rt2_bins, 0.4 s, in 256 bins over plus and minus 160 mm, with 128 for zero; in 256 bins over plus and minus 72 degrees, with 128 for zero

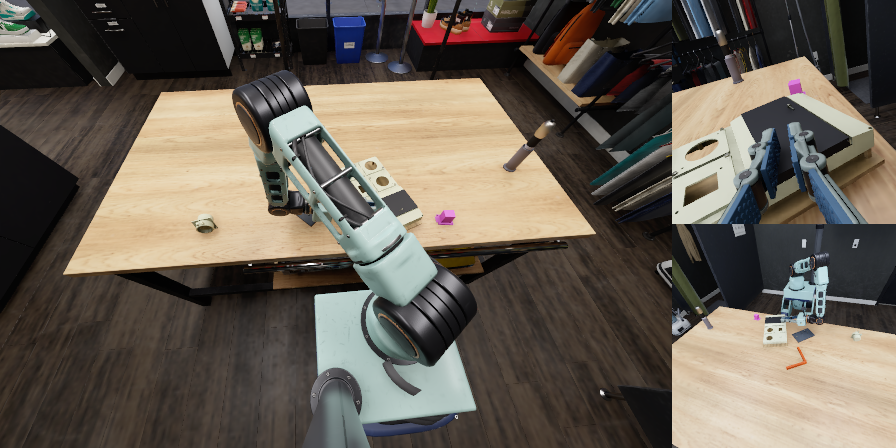R 386 -16 832, -1 -98 -20, -100 1 0, 13. Base. Camera -14 129 1429, 50 -5 -87, -9 -100 0

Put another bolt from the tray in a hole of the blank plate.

0 128 129 137 128 128 128 207 128 128 128
